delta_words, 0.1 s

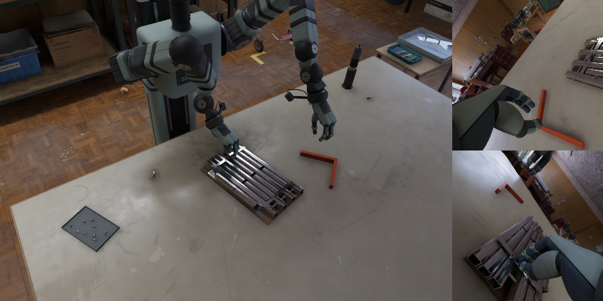R 26 898 871, 9 99 -12, 72 -15 -68, 0, tips 14 37 103, 20 46 105, 5 46 105, -9 36 47. L 313 798 863, -1 100 1, -55 -1 83, 22, tips 12 -22 104, 19 -56 106, 5 -57 105, -8 -34 55. Base. Camera 939, 1 71 70, 100 -1 0

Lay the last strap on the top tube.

R up 3t502512495i499496498m500494497r500500500 L right 0 open 1t500500500i500500500m500500500r500500500 B500500500
